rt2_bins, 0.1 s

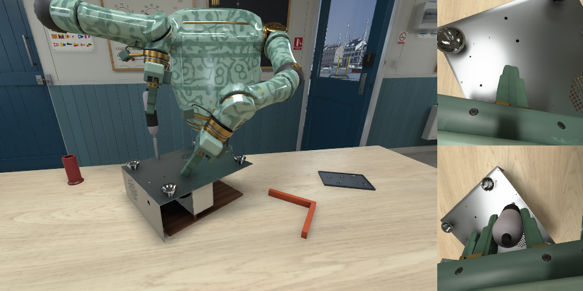R 371 -232 259, 13 -21 -97, -99 -12 -10, 31. L 510 -139 123, -6 -60 -80, -100 8 1, 0. Base. Camera 980 -120 364, -93 13 -35, 14 99 -1

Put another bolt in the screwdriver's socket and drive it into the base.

0 128 128 128 128 128 128 207 128 128 128 128 128 128 255 128 128 128
